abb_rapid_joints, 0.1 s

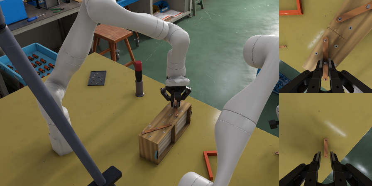R joints 4 51 22 77 -21 56 -35, 630 -402 61, 0 0 -100, 84 55 0, 26. L joints 51 33 23 91 -14 57 -67, 457 33 159, 2 -1 -100, -67 74 -2, 12. Camera -348 -544 945, 57 56 -60, 68 -73 -4
T_ROB_R: MoveAbsJ [4.0,51.0,21.9,77.1,-20.8,55.9,-34.7], vmax, fine, tool0;
T_ROB_R: g_MoveTo 25.7;
T_ROB_L: MoveAbsJ [51.4,33.5,22.6,91.4,-14.3,56.8,-66.7], vmax, fine, tool0;
T_ROB_L: g_MoveTo 11.6;

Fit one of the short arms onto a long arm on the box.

T_ROB_R: MoveAbsJ [4.0,51.8,21.7,77.3,-21.0,55.0,-34.6], vmax, fine, tool0;
T_ROB_L: g_MoveTo 7.7;
